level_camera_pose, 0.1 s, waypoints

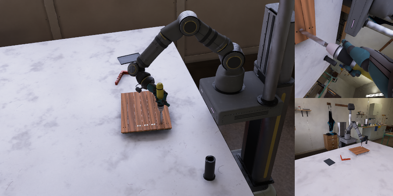R 1 879 1114, -2 44 -90, 100 8 1, 0, tips 57 80 65, 18 26 64, 4 24 53. Base. Camera 1802, -4 59 80, 100 6 0
R500720528498544410600508501000t500500500i500500500m500500500 B500500500

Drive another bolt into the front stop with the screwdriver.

R500720528498543410600507501000t497501501i500499494m501504497 B500501500
